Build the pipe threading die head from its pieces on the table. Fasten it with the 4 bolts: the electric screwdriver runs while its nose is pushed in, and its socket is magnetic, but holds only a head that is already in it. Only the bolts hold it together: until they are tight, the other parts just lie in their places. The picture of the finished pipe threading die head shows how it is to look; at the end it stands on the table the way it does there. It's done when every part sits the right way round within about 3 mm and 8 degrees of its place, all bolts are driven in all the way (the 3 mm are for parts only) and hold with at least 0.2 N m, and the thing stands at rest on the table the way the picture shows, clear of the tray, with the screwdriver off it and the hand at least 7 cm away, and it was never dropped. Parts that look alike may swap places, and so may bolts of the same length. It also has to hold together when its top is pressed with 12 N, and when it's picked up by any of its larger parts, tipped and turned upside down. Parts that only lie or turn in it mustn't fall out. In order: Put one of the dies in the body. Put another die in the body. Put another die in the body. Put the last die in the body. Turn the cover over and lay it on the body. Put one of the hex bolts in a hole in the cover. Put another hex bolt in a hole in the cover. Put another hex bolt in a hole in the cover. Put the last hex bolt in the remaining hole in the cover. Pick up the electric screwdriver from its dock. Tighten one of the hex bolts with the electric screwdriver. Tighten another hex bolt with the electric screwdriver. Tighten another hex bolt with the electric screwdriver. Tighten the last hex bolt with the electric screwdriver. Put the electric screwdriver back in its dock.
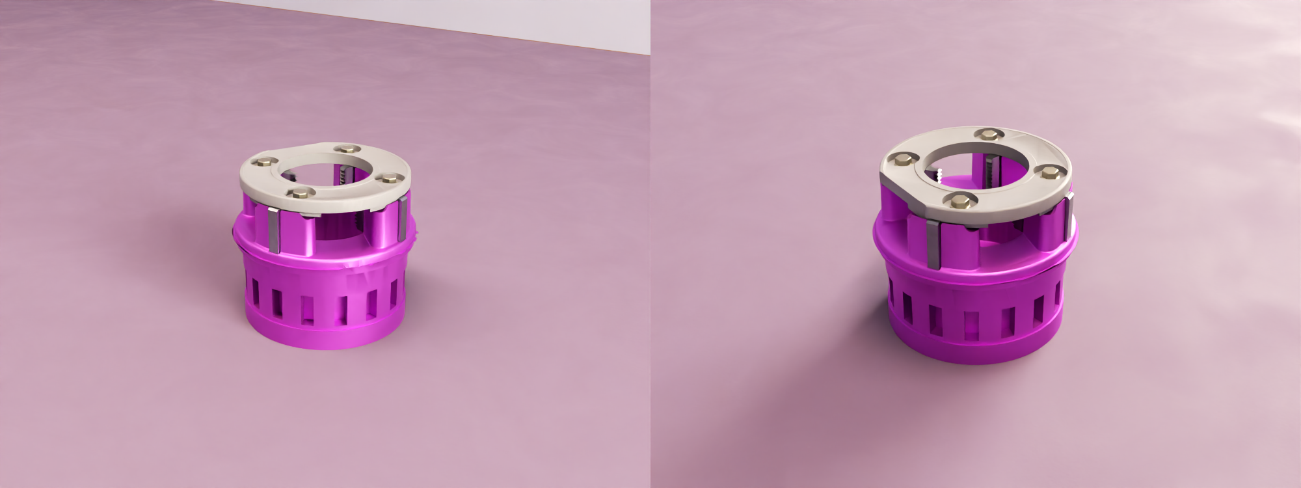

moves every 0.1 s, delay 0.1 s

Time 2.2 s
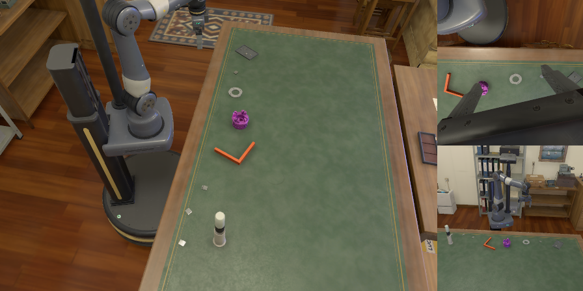C554 R477722552500600501488499599110e420655491

R500500499
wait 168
R500501496
R501503490500499500500
R502507480500499500494
R504511469500498500500
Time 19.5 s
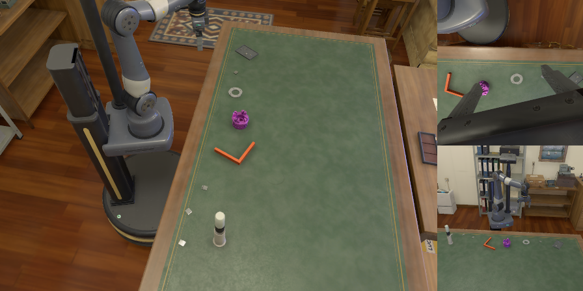C554 R478723550500600501487499599109e419655490

R505514461500498500493
R505517456
R505517456500500500494
R505517455
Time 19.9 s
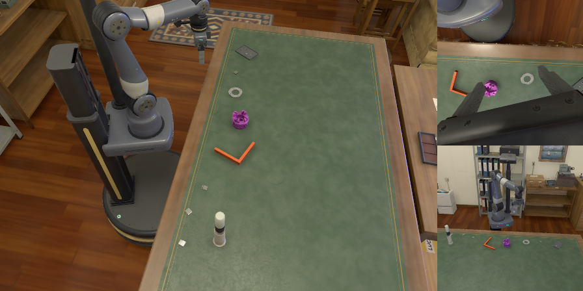C554 R480730533500600501485499599094e413655485

R505518455499501500495
R505518455499502501500
R505519455499503501495
R504519455499504500500
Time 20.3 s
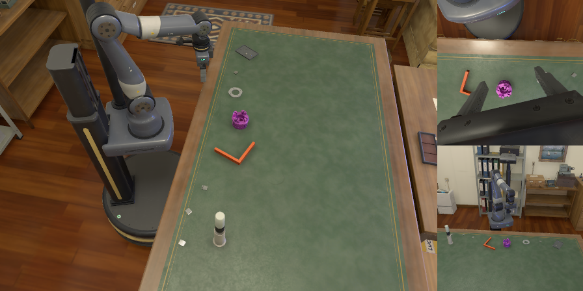C554 R482738513499600501487499599083e407656484

R504519456499504500494
R503518456499504501500
R503518456499505502495
R504520455500505502500
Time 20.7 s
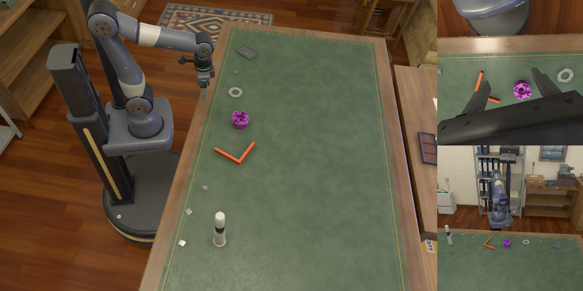C554 R483746494498600501494499600072e407656487

R505519454500504501494
R505516453500504501500
R505515454500503501495
R506515457500502501500
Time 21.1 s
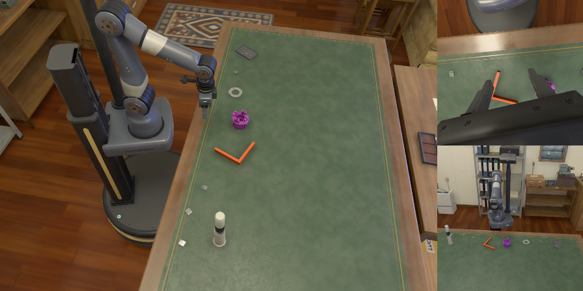C554 R485754475496600503500497600061e414655489

R506516456500502501495
R507518455500501501500
R506519455500500500494
R506519455500499499500
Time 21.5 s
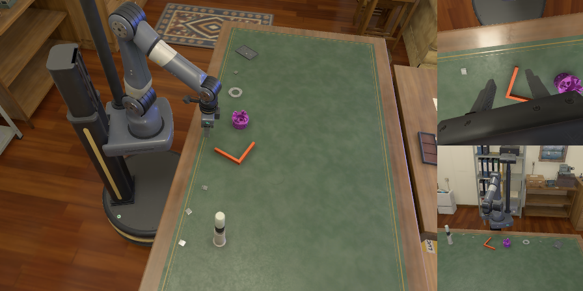C554 R487762456494600504502496600051e426656485

R505518455500498499495
R503519454499497498500
R503519454499496498495
R504517455498495498500
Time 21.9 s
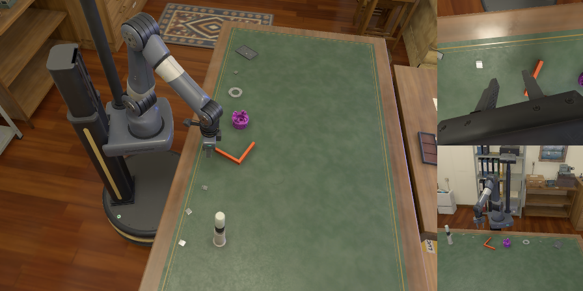C554 R488770436497600505499495600040e437658475

R505517455498495497495
R505517458497495497500
R504515465497495498500
R503510478498496499500
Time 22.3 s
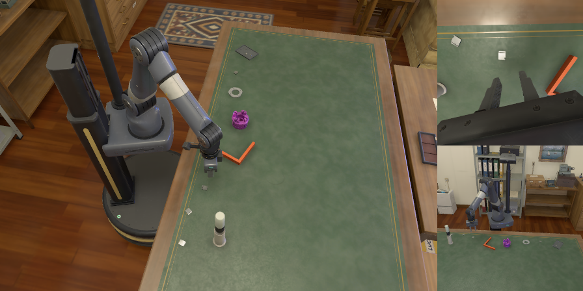C554 R490778417500600502491498600034e444663463

R502505488
hold
R500500499499500499503
R500500500
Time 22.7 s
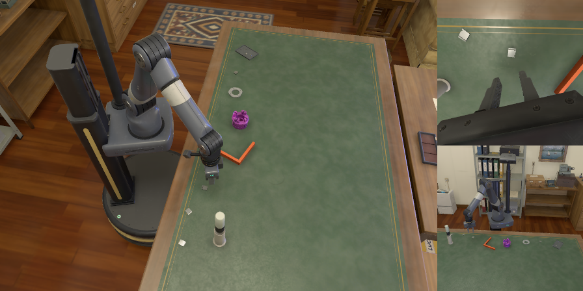C554 R491780412501600501488499599034e447665458

R500500500500500500497
hold
hold
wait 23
R499501501498497502500
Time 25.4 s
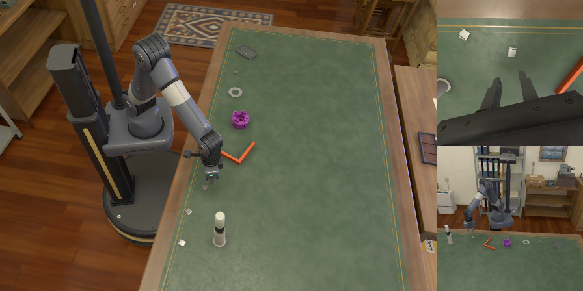C554 R491780412501600500488500599033e447665458

R498503502495493505500
R496506503492487509500
R495508504490482512500
R494510504488479513500
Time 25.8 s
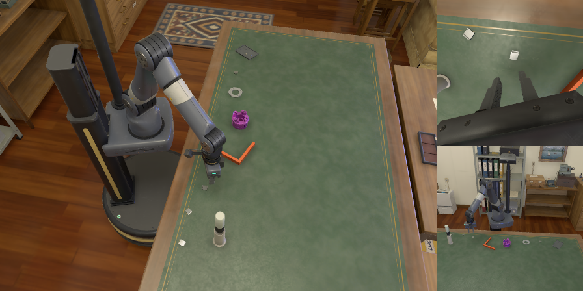C554 R490781413494600493477505597033e449666460

R494510504488477514500
R494510504488475514500
R494509503489475513500
R494508504490475513500
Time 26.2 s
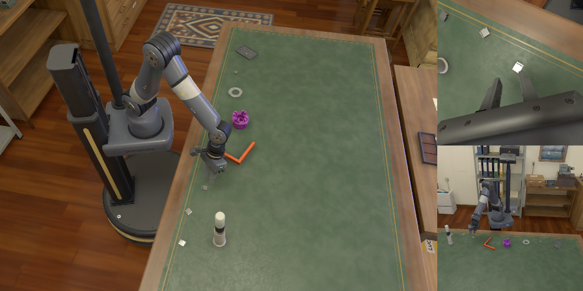C554 R487786414479593471444513582033e455667463

R495509504490475513500
R495509504491474513500
R496510504493474512500
R498515503494479510500
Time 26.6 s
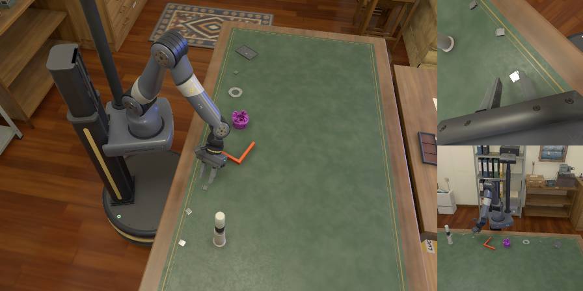C554 R485790416477583449415508552033e460669466

R499519502496484508500
R499518501498491504500
R499514500499497501500
hold
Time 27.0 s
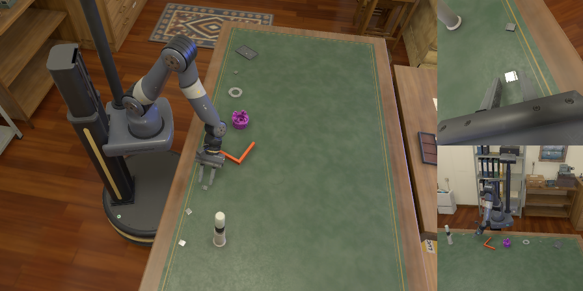C554 R485797417482577439404500529033e467673466

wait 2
R500500500
hold
R499500500
hold
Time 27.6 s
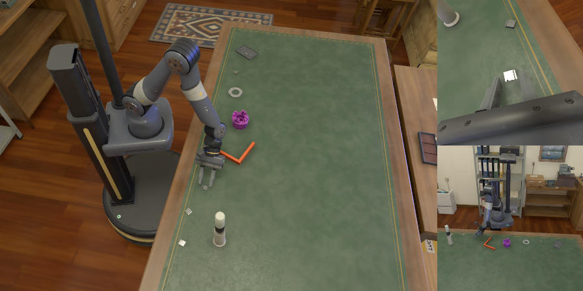C554 R485799417482577439404500529033e469675465

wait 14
R500500499
R499501497
R499502496
R499503495500501500500
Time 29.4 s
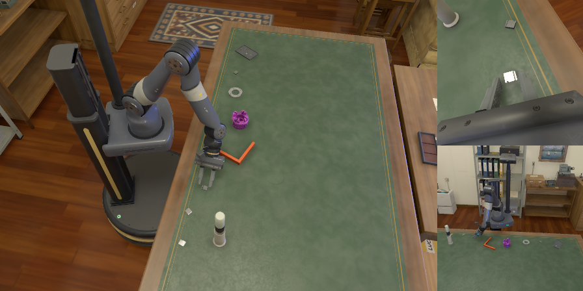C554 R484799416482577439404500529033e469675465

R499504496
R500504498
R501504499
R500504500
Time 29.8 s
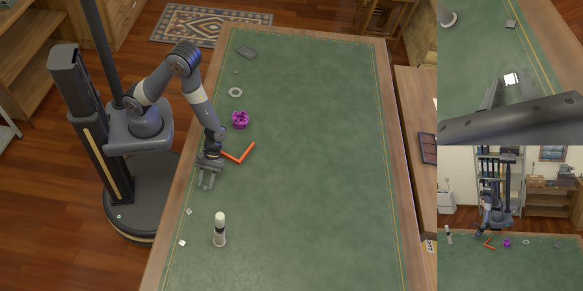C554 R484801415481577439405500530033e470676463

R500500500
hold
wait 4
R499500500500500500467
hold
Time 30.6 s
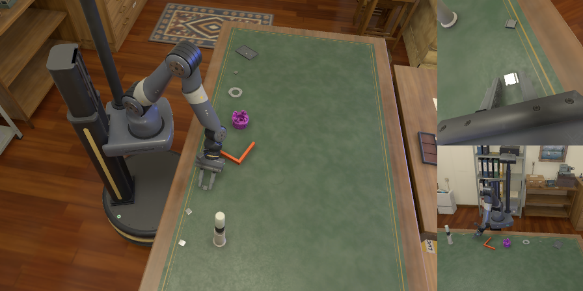C554 R484801415481577439405500530033e470676463

hold
hold
hold
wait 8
R500498500
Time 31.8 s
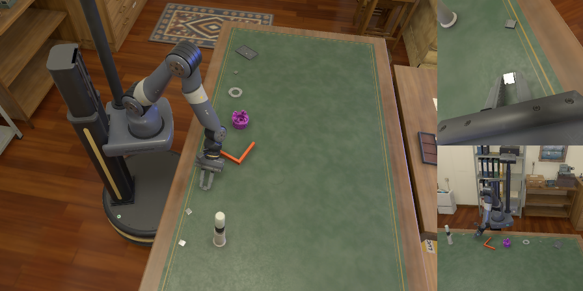C554 R484801415481577439405500530022e470676463

R500492500
R500485503501500500500
R503477513505500502500
R506473525510501503500
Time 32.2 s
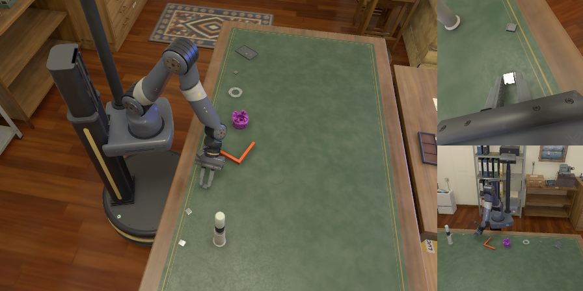C554 R484797416481578440405499530022e468674465

R507472536517501502500
R507475543522499500500
R509480548527498498500
R512487549531498497500
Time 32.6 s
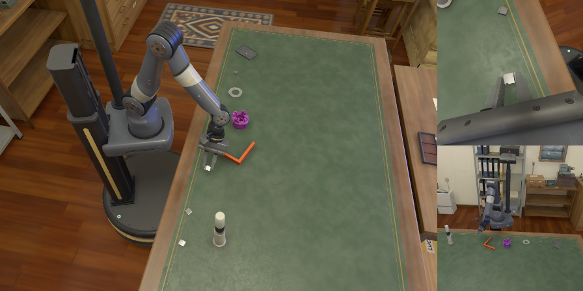C554 R488785432480590463404490527022e456665473

R513494548532497496500
R513499546533496495500
R512504544533496495500
R511508541532497494500
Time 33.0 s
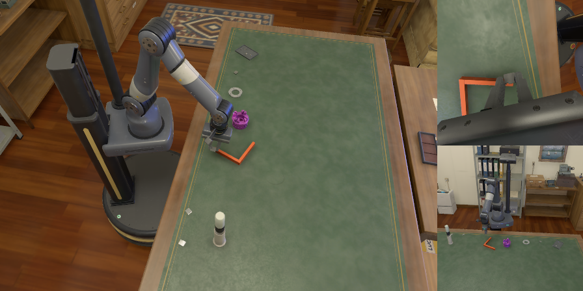C554 R494783453487599507402486516022e450662474

R509513539532499493500
R509516538533500492500
R510517537532501491500
R511517535530503491500
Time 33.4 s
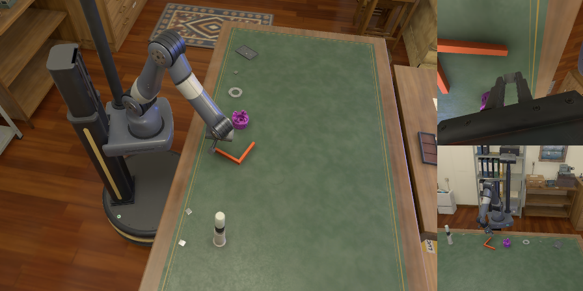C554 R499789470497586552401491508022e458668466

R509519530525505491500
R506520522518505493500
R502516511509503496500
R500512504
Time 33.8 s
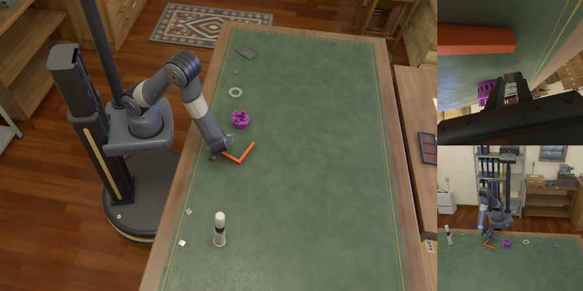C554 R502797481509565576401500512022e469679455

R500507501
hold
R499500500
hold
hold
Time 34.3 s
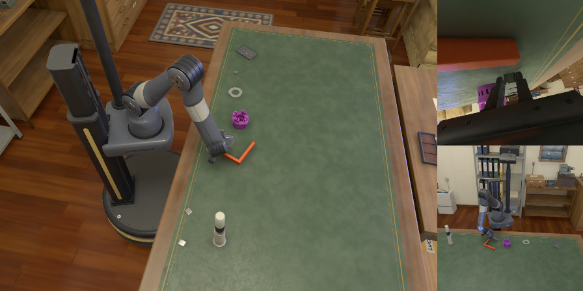C554 R503799481510564576401501513022e472682453

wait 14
R500501500
R499502499
R499503499
R499504499
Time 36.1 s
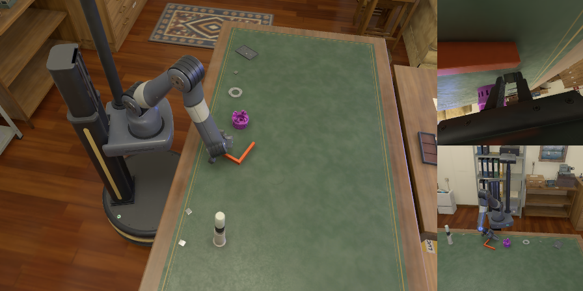C554 R502800481510564576401501513022e472682453

R500499500
R500499500
hold
hold
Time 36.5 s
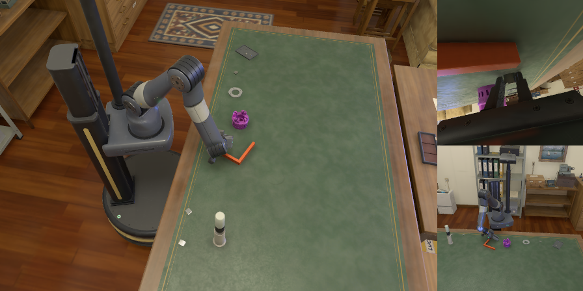C554 R502800481510564576401500513022e472682453

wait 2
R499499500501500500514
R499499500501500500512
R500500500
hold
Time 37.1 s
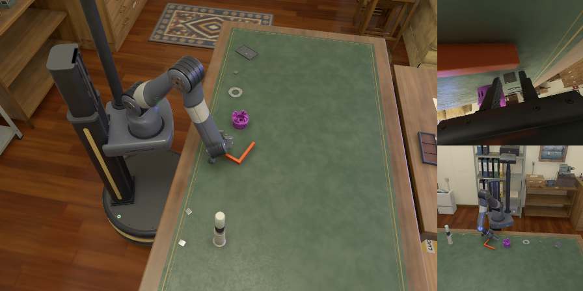C554 R502800481510564577401500513034e472683453

hold
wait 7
R500500500497500500500
R500500501493500500500
R500501502486499502500
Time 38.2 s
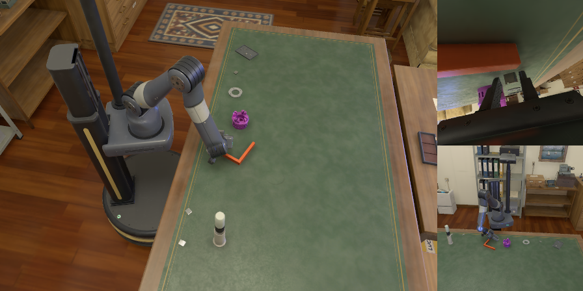C554 R503800481510565576401500513034e472682453

R499502501479499503500
R499502501474500503500
R499502501471500503500
R500501501472500503500
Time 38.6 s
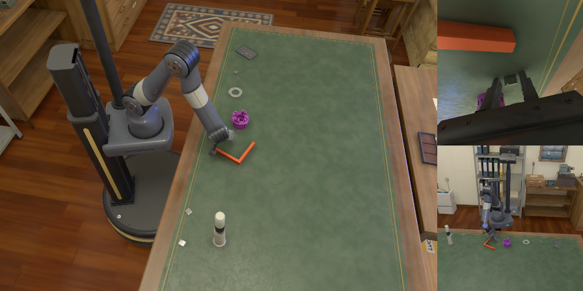C554 R502801482507584554401500512034e468674465

R500500500474500503500
R500500500477500502500
R500500501480500502500
R500499500484500502500
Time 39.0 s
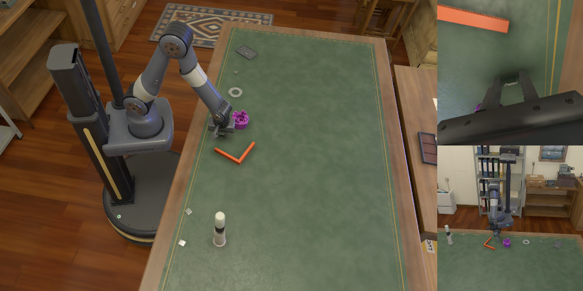C554 R502801482502598518401500512034e464668479

R500499499489501501500
R500499499494501500500
R499499499498500500466
R499500500
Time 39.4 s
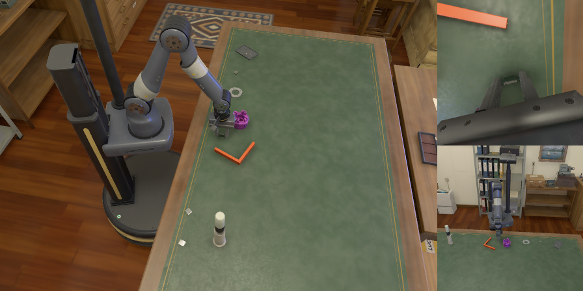C554 R503801482500600501401500512034e463667485

hold
R500500500
hold
hold
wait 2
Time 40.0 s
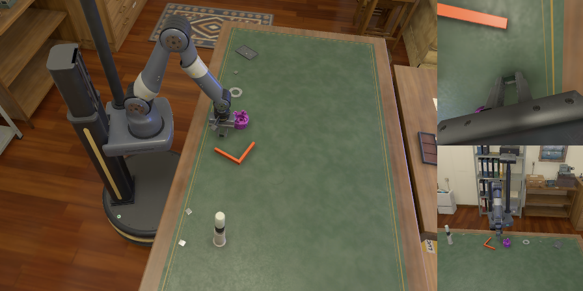C554 R502801482500600500401500512022e463667485

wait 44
R500497500
R500491500
R502482500
R504472501499502498500
R507466503499504497500
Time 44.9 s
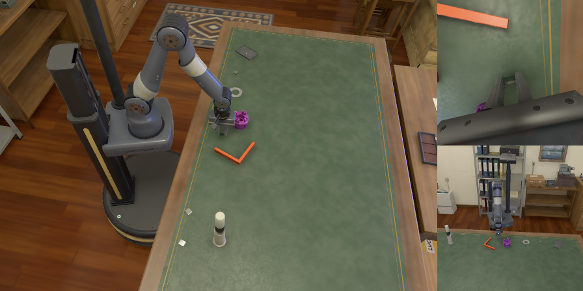C554 R503797482500600501401500512022e460666486

R510466504499504495500
R513469504499505495500
R515471505499506496500
R519475508498509499500
